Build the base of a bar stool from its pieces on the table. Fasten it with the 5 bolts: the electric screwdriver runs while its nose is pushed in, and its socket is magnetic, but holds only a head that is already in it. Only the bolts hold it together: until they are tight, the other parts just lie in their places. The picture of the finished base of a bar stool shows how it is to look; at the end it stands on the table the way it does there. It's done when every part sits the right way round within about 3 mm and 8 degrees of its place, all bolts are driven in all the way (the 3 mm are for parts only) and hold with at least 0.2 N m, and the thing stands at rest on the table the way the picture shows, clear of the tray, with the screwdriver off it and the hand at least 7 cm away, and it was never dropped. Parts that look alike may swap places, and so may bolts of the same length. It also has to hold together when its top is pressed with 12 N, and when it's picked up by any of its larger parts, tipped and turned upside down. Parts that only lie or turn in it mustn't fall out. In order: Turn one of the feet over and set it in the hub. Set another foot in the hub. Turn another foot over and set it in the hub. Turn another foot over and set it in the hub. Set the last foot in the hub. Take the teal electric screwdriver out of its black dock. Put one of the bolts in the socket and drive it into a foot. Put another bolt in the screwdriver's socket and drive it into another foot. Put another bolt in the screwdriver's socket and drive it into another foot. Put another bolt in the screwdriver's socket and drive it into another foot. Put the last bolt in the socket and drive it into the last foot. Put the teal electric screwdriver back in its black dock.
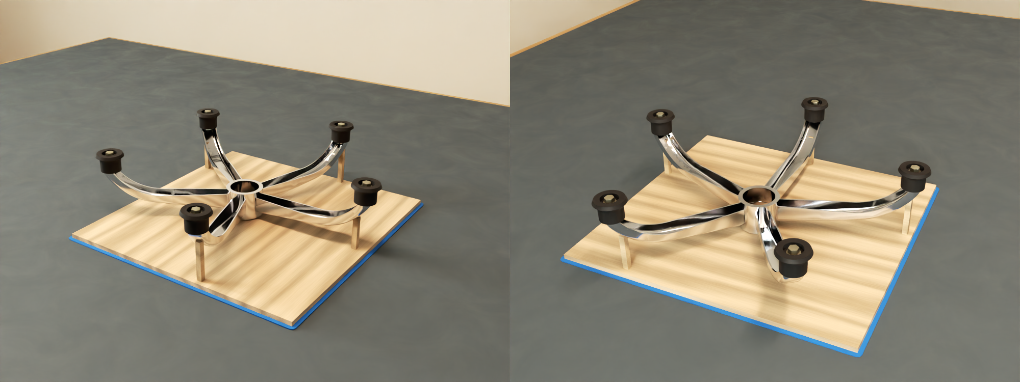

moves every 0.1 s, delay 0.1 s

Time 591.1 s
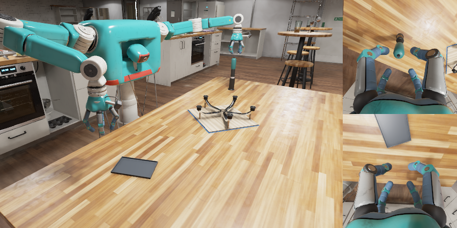C524 R437590422499600500404499472050t500469623i532500623m500532623r468500623e370510426 L611557650503600499565497424062t500538623i538500623m500462623r462500623e538513662

hold
hold
hold
hold
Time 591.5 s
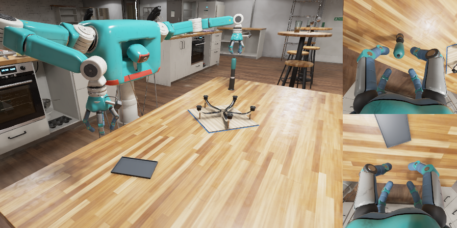C524 R437590422499600500404499472050t500469623i532500623m500532623r468500623e370510426 L611557650503600499565497424062t500538623i538500623m500462623r462500623e538513662

hold
hold
hold
hold
